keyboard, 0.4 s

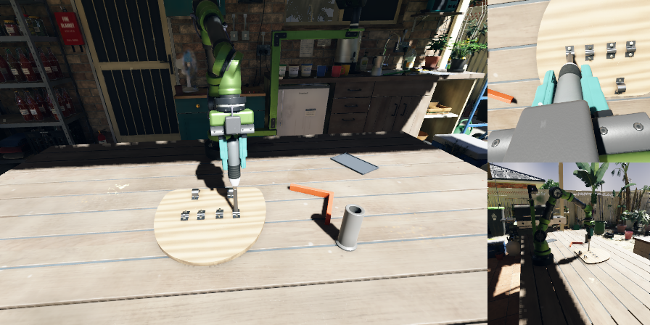R -28 250 472, 2 99 -16, -99 0 -15, 32. Camera 422, -1 47 88, 100 2 0

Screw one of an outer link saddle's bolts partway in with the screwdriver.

> f1 x32
